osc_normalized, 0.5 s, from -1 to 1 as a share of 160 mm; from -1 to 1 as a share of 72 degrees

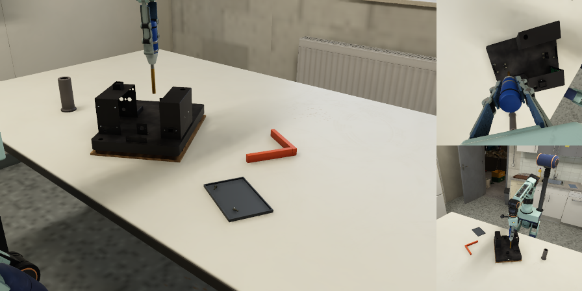R 589 46 232, 1 0 -100, -84 -54 -1, 36. Base. Camera -203 -953 514, 66 62 -42, 69 -73 0

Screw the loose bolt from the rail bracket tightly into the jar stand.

[0.157, -0.039, -0.022, 0.000, 0.000, 0.000, 0.98, 0.000, 0.000, 0.000]
